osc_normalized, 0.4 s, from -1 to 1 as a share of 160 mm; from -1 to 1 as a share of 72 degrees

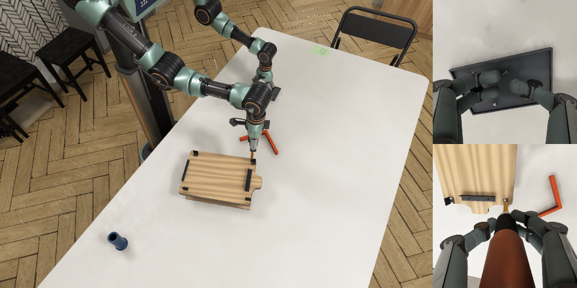R 610 -187 234, -1 2 -100, -42 91 2, 18, tips 0 -18 145, 12 16 146, -12 18 146. L 448 261 20, 0 0 -100, -98 21 0, 11, tips 0 15 129, 12 -14 130, -12 -13 131. Base. Camera 828 -720 1088, -32 45 -83, 86 52 -5

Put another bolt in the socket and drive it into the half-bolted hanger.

[0.000, 0.000, 0.000, 0.000, 0.000, 0.000, 0.95, 0.000, 0.000, 0.000, 0.000, 0.000, 0.000, 0.000, 0.000, 0.000, 0.004, 0.005, -0.085, 0.000, 0.000, 0.000, 0.83, 0.000, 0.000, 0.000, 0.000, 0.000, 0.000, 0.000, 0.000, 0.000, 0.000, 0.000, 0.000]
